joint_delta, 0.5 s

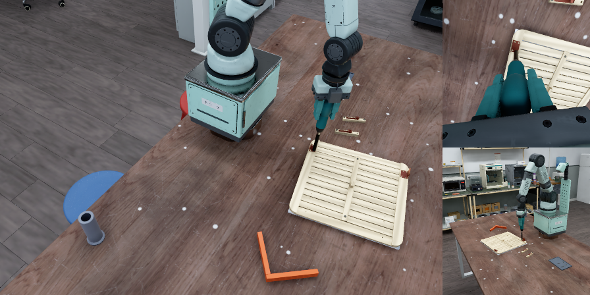R joints -21 23 -16 140 18 18 44, 302 5 184, 0 -1 -100, 82 57 -1, 34. Camera 485 -837 903, -37 57 -73, 84 54 0

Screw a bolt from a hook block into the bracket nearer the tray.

R509512510501508486493466
